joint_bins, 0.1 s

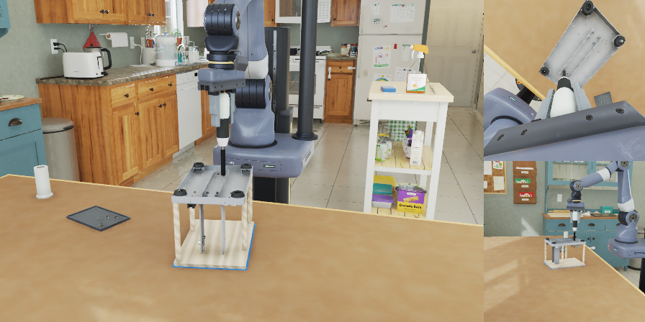R joints -6 20 92 -1 69 -59, 452 41 286, -1 -1 -100, 91 -41 0, 35. Torso joints 512. Base. Camera 1422 395 484, -92 -29 -28, -30 95 0

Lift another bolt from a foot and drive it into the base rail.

128 128 128 128 128 128 3 128 128 128 128
